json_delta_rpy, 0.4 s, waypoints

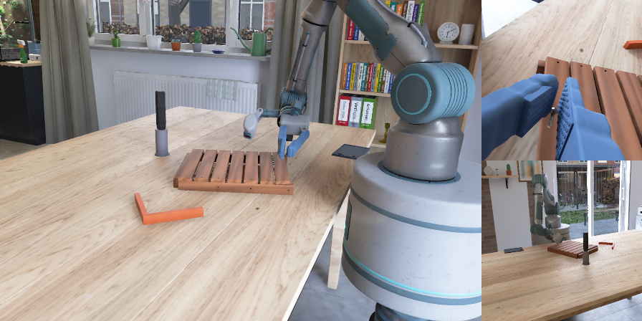R 368 -75 80, -21 88 -42, 97 23 0, 6. Base. Camera 66 942 405, 37 -87 -32, -92 -40 3

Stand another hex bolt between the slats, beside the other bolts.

{"arm": {"position": {"x": 15.2, "y": 42.7, "z": -14.8}, "rotation": {"roll": 2.4, "pitch": 0.6, "yaw": 11.9}, "grip": 0.09}}
